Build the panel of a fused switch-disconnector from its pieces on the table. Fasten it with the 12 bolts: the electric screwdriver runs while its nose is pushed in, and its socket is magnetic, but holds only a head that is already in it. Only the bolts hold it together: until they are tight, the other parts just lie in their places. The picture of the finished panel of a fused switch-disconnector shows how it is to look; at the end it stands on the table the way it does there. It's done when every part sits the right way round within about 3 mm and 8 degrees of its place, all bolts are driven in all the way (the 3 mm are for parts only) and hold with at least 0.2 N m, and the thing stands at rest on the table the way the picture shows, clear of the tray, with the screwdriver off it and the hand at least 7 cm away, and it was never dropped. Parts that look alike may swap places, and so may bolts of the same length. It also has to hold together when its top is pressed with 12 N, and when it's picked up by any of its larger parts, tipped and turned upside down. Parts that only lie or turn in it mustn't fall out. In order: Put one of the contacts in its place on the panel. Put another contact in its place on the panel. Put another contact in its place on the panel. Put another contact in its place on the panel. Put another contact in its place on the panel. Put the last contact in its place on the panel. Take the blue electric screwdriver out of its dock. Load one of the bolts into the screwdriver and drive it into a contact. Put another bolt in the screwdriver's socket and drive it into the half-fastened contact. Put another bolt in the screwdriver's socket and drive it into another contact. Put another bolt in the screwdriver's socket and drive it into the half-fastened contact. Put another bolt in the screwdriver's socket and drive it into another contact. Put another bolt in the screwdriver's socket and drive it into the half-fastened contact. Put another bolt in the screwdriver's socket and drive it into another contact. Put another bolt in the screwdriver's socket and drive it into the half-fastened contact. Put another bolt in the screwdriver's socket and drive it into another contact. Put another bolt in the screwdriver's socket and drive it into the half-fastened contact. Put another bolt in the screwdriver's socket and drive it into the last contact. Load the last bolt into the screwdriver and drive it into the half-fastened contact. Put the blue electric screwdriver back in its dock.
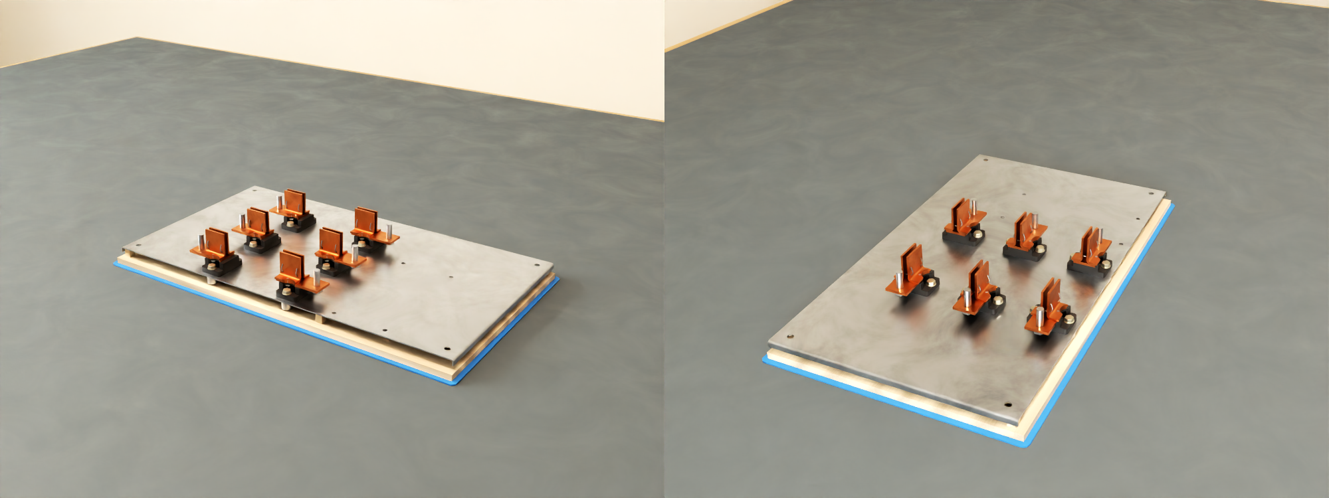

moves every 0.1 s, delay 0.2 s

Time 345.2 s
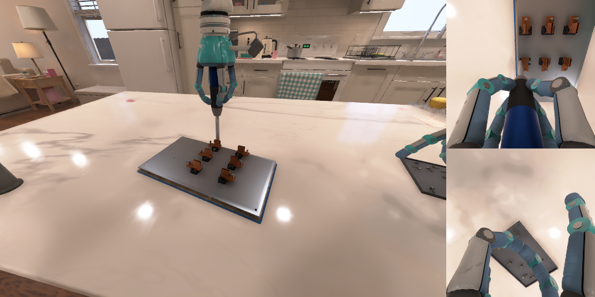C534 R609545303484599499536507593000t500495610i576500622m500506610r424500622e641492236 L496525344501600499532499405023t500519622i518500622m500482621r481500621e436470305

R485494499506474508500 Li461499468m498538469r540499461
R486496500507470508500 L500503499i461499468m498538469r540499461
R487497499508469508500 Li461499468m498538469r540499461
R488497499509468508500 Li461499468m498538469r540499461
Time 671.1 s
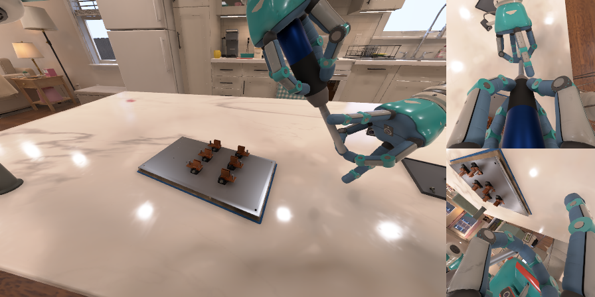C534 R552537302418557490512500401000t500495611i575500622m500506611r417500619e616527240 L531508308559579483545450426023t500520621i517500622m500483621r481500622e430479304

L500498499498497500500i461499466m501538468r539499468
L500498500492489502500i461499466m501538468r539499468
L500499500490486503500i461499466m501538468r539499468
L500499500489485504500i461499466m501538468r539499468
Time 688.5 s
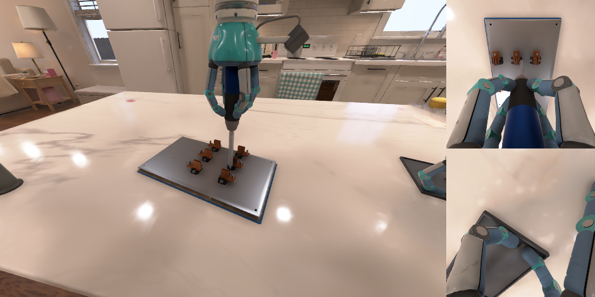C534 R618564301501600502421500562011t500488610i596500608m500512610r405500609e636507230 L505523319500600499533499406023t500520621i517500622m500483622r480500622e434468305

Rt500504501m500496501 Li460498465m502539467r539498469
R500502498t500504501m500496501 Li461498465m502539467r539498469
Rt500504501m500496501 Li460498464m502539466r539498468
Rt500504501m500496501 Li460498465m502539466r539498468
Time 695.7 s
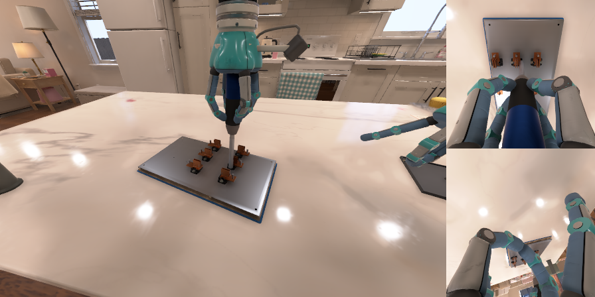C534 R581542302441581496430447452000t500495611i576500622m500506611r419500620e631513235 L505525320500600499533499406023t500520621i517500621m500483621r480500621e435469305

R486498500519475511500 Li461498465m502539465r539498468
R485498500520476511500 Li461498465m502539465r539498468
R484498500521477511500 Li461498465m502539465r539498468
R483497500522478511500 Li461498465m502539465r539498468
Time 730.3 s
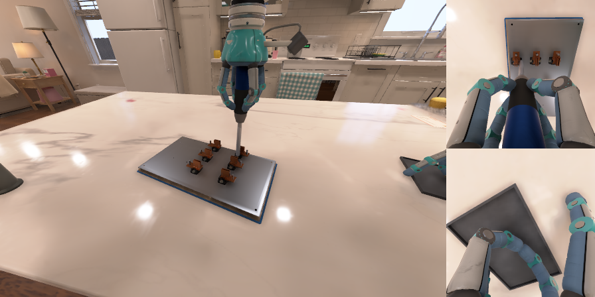C534 R633562312500600500475500403000t500495610i576500621m500505610r423500621e636501240 L510524331501600499532499405023t500520621i517500621m500483622r480500622e443468304

L501498501i461497464m502540465r538497469
L500498501i461497464m502540465r538497469
L499498501i461497464m502540465r538497469
L499498500i460497464m502540465r538497469
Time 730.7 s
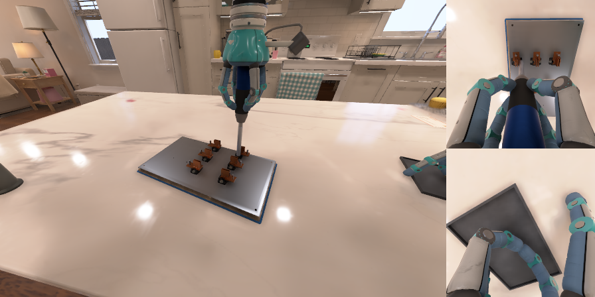C534 R633562312500600500475500403000t500495610i576500621m500505610r423500621e636501240 L511524331501600499532499405023t500520621i517500621m500483622r480500622e444468304

L499498498i461497464m502539465r538497469
Li460497464m502539465r538497469
Li460497464m502540465r538497469
Li460497464m502540465r538497469
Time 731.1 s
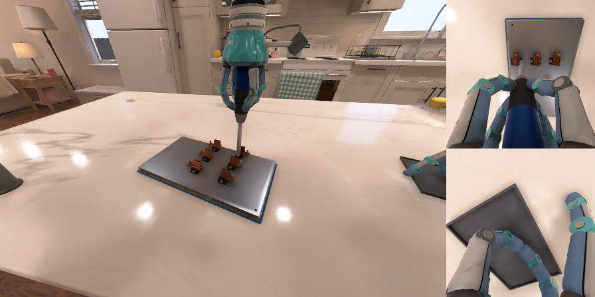C534 R633562312500600500475500403000t500495610i576500621m500505610r423500621e636501240 L510524331501600499532499405023t500520621i517500621m500483621r480500622e443468304

Li460497464m502540465r538497469
Li460497464m502540465r538497469
Li460497464m502540465r538497469
Li460497464m502540465r538497469
Li460497464m502540465r538497469
Li460497464m502540465r538497469
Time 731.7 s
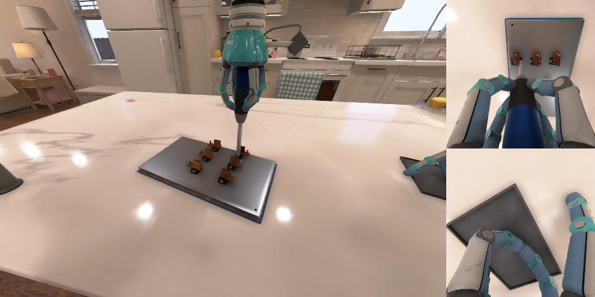C534 R633562312500600500475500403000t500495610i576500621m500505610r423500621e636501240 L510524331501600499532499405023t500520621i517500621m500483622r480500622e443468304

Li460497464m502540465r538497469
Li460497464m502540465r538497469
Li460497464m502540465r538497469
Li460497464m502540465r538497469
Li460497464m502540465r538497469
Li460497464m502540465r538497469
Li460497464m502540465r538497469
Li460497464m502540465r538497469
Li460497464m502540465r538497469
Li460497464m502540465r538497469
L500500499i460497464m502540465r538497469
L500501499i460497464m502540465r538497469
L500502499i460497464m502540465r538497469
Li460497464m502540465r538497469
L500502499i460497464m502540465r538497469
Li460497464m502540465r538497469
Li460497464m502540465r538497469
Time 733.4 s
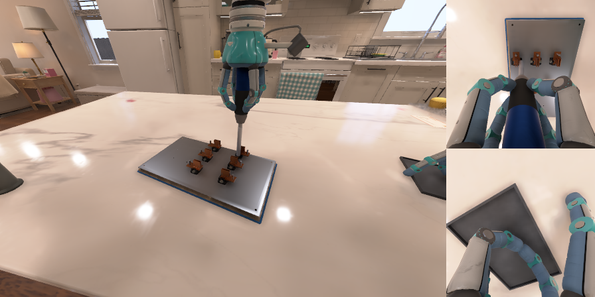C534 R633562312500600500475500403000t500495610i576500621m500505610r423500621e636501240 L510525331501600499532499405023t500520621i517500621m500483621r480500622e444468304

Li460497464m502540465r538497469
Li460497464m502540465r538497469
Li460497464m502540465r538497469
Li460497464m502540465r538497469
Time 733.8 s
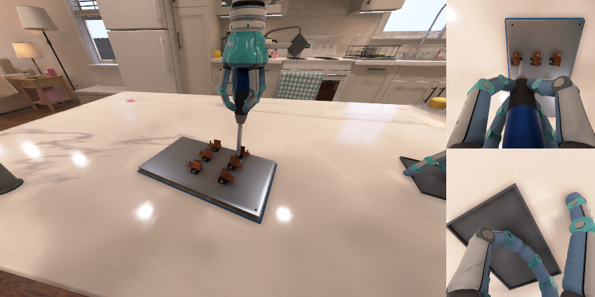C534 R633562312500600500475500403000t500495610i576500621m500505610r423500621e636501240 L510525331501600499532499405023t500520621i517500621m500483621r480500622e444469304

Li460497464m502540465r538497469
Li460497464m502540465r538497469
L500502499i460497464m502540465r538497469
Li460497464m502540465r538497469
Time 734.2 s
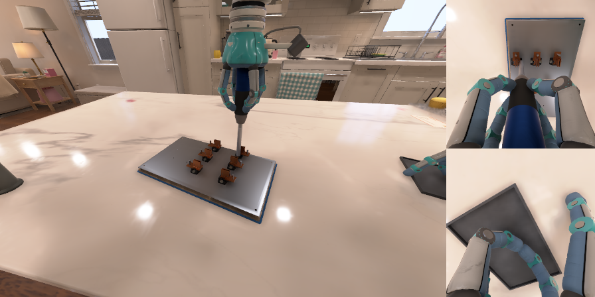C534 R633562312500600500475500403000t500495610i576500621m500505610r423500621e636501240 L510525331501600499532499405023t500520621i517500621m500483621r480500622e444469304

Li460497464m502540465r538497469
Li460497464m502540465r538497469
Li460497464m502540465r538497469
Li460497464m502540465r538497469
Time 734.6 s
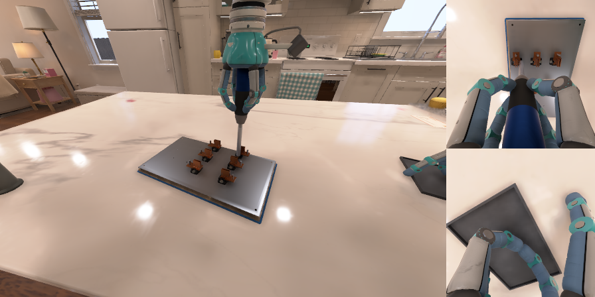C534 R633562312500600500475500403000t500495610i576500621m500505610r423500621e636501240 L510525331501600499532499405023t500520621i517500621m500483621r480500622e444469304

Li460497464m502540465r538497469
Li460497464m502540465r538497469
Li460497464m502540465r538497469
Li460497464m502540465r538497469
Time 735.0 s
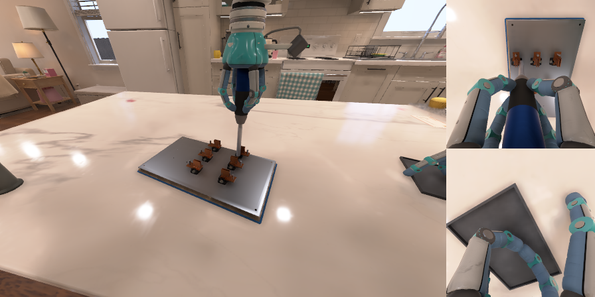C534 R633562312500600500475500403000t500495610i576500621m500505610r423500621e636501240 L510525331501600499532499405023t500520621i517500621m500483621r480500622e444469304

Li460497464m502540465r538497469
Li460497464m502540465r538497469
Li460497464m502540465r538497469
Li460497464m502540465r538496469
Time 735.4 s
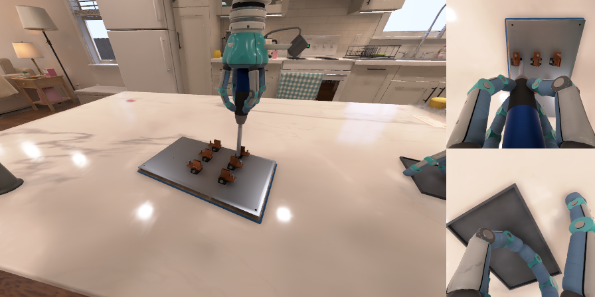C534 R633562312500600500475500403000t500495610i576500621m500505610r423500621e636501240 L510525331501600499532499405023t500520621i517500621m500483621r480500622e444469304

Li460497464m502540465r538496469
Li460497464m502540465r538496470
Li460497464m502540465r538496470
Li460497464m502540465r538496469
Li460497464m502540465r538496469
Li460497464m502540465r538496469
Li460497464m502540465r538496470
Li460497464m502540465r538496470
Li460497464m502540465r538496469
Li460497464m502540465r538496469
R500498500 L499502499i460497464m502540465r538496470
Li460497464m502540465r538496470
R500497500m500493494 Li460497464m502540465r538496470
R499495500500501500500 Li460497464m502540465r538496470
R499493499500502500500 Li460497464m502540465r538496470
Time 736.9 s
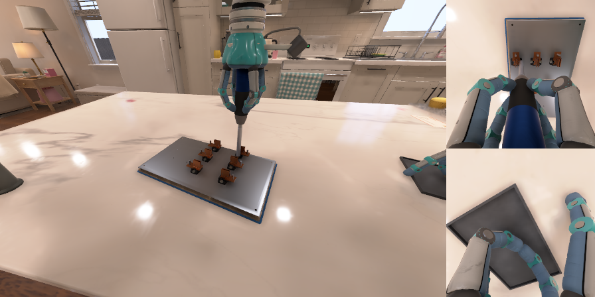C534 R633562313500600500475500403000t500495610i576500621m500505610r423500621e636501240 L510525331501600499532499405023t500520621i517500621m500483621r480500622e443469304

R498491499500504501500 Li460497464m502540465r538496470
R496489499500506501500 L500502499i460497464m502540465r538496470
R493486499499510501500 Li460497464m502540465r538496470
R490484498499514502500 Li460497464m502540465r538496470
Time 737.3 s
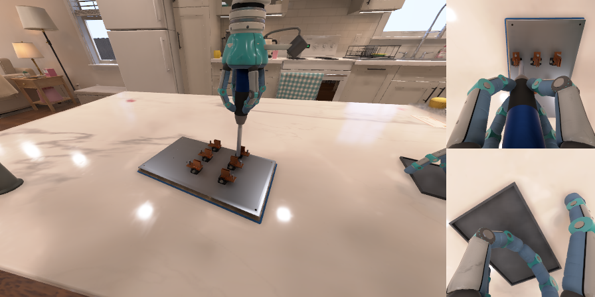C534 R632559312499600500471500404000t500495610i575500622m500505610r424500622e636500240 L510525331501600499532499405023t500520621i517500621m500483621r480500622e443469304

R488484498498518503500 L500502499i460497464m502540465r538496470
R486483497498520504500 L500502499i460497464m502540465r538496470
R482483497498521505500 Li460497464m502540465r538496470
R480483496497521506500 Li460497464m502540465r538496470
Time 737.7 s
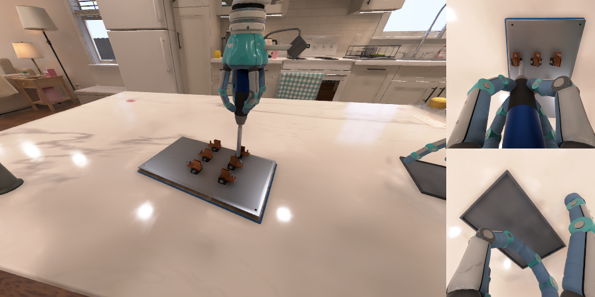C534 R628553312496600499450497413000t500495610i575500622m500505610r424500622e637500240 L511525331501600499532499405023t500520621i517500621m500483621r480500622e444469304

R477484497497518508500 L500502499i460497464m502540465r538496470
R475484497497514509500 Li460497464m502540465r538496470
R474487496498508510500 L499502499i460497464m502540465r538496470
R474490496500502511500 Li460497464m502540465r538496470
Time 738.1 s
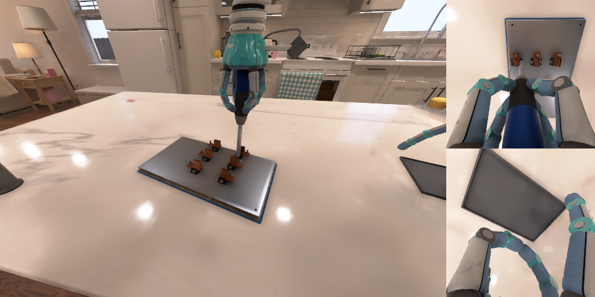C534 R617546311483599497427486433000t500495610i575500622m500505610r424500622e636501240 L511525331501600499532499405023t500520621i517500621m500483621r480500622e444469304

R472493496501496513500 L500502499i460497464m502540465r538496470
R471494496502490514500 L500502499i460497464m502540465r538496470
R471495496504485514500 Li460497464m502540465r538496470
R470496496507482515500 Li460497464m502540465r538496470
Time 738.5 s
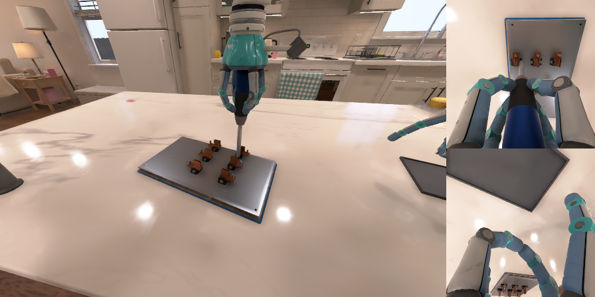C534 R606543309468595497432475431000t500495610i575500622m500505610r424500622e635504240 L510526331501600499532499405023t500520621i517500621m500483621r480500622e444469304

R470497496508481516500 Li460497464m502540465r538496470
R470497496509481516500 L500502499i460497464m502540465r538496470
R472498496510482515500 Li460497464m502540465r538496470
R473498495511483515500 Li460497464m502540465r538496470
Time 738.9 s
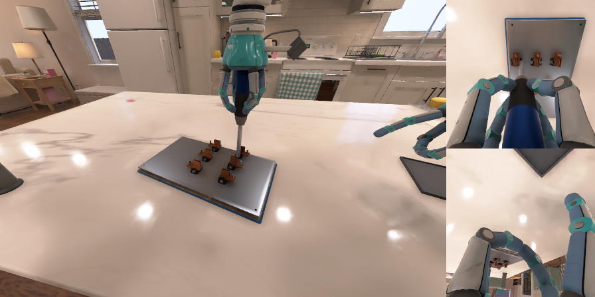C534 R593542308449586495459471414000t500495610i575500622m500505610r424500622e632509239 L510526331501600499532499405023t500520621i517500621m500483621r480500622e444469304

R471497495511484515500 L500502499i460497464m502540465r538496470
R470497495511485515500 Li460497464m502540465r538496470
R469497495511486514500 Li460497464m502540465r538496470
R469496495510488512500 Li460497464m502539465r538496469
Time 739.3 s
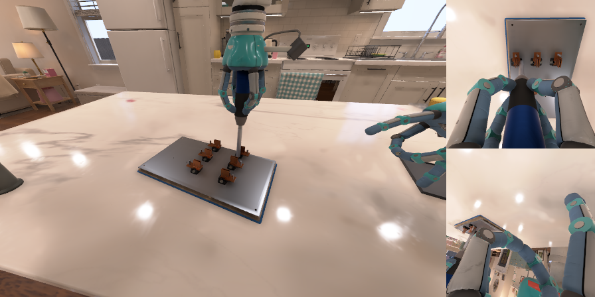C534 R580541306432573493488480403000t500495610i575500622m500505610r424500622e628516239 L511526331501600499532499405023t500520621i517500621m500483621r480500622e444469304

R471496496509491510500 Li460497464m502540465r538496470
R473495496507493508500 Li460497464m502540465r538496470
R474495496505495506500 Li460497464m502540465r538496470
R475494497504496505500 Li460497464m502540465r538496470
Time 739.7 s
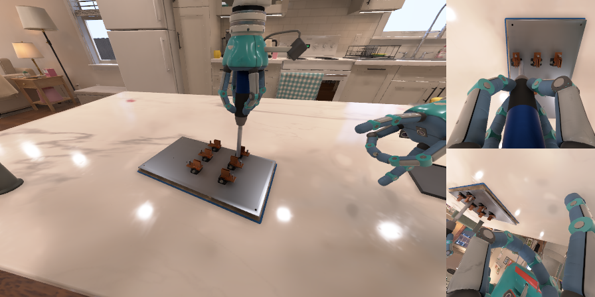C534 R567540304422562491506494400000t500495610i575500622m500505610r424500622e622522239 L511526331501600499533499405023t500520621i517500621m500483621r480500622e444469304

R477494497503497503500 Li460497464m502540465r538496470
R481494497502498502500 Li460497464m502540465r538496470
R485495498 Li460497464m502540465r538496470
R489496498 Li460497464m502540465r538496470
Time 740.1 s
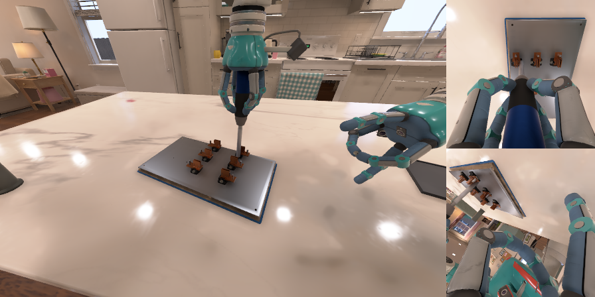C534 R555537302419558490513500401000t500495610i575500622m500505610r424500622e619525240 L511526331501600499532499405023t500520621i517500621m500483621r480500622e444469304

R492497499 Li460497464m502540465r538496470
R495498499 Li460497464m502540465r538496470
R498498499 Li460497464m502540465r538496470
R499498499 Li460497464m502540465r538496470
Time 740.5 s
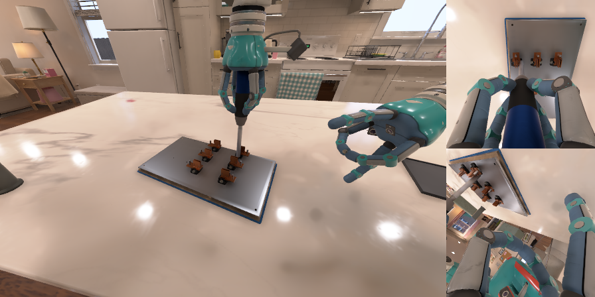C534 R552537302419557490513500401000t500495610i575500622m500505610r424500622e617526241 L511526331501600499532499405023t500520621i517500621m500483621r480500622e444469304

Li460497464m502540465r538496470
Li460497464m502540464r538496469
Li460497464m502540465r538496470
Li460497464m502540465r538496470
Li460497464m502540465r538496470
Li460497464m502540464r538496469
Li460497464m502540464r538496469
Li460497464m502540465r538496470
Lt501475484i461498466m502538467r537498471
L499504499t500487494i478498488m502522488r521498490
L499505498t500501500i499500500m500501500r501500500
L499505498t500502500i501500500m500499500r499500500
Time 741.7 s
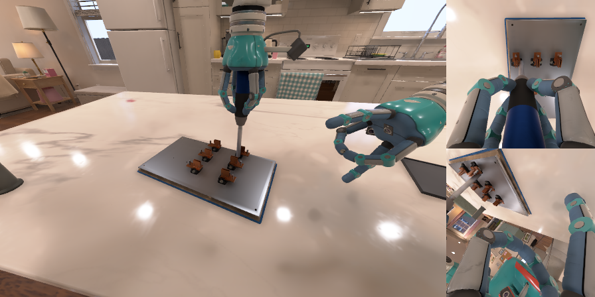C534 R552537302419557490513500401000t500495610i575500622m500505610r424500622e617526241 L511526331501600499532499405024t500520621i517500622m500483622r480500622e444469304

L499505498t500503501i502500501m500498501r498500501
L499505498500500500500t500490496i482500491m500518491r518500492
Lt500477488i467500478m500533478r534500479
Lt500471481i459500465m500541465r541500466
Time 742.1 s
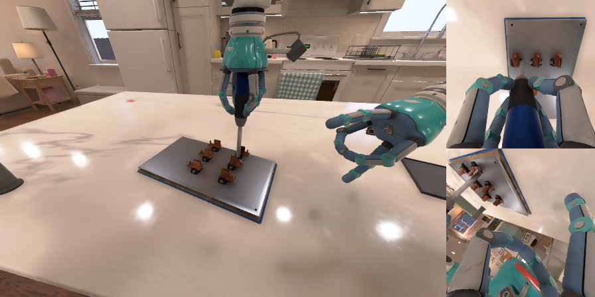C534 R552537302419557490513500401000t500495610i575500622m500505610r424500622e617526241 L510526331501600500532499405029t500523622i520500623m500480623r478500623e443469304

R500498500
Lm500539466
Li461500466
hold
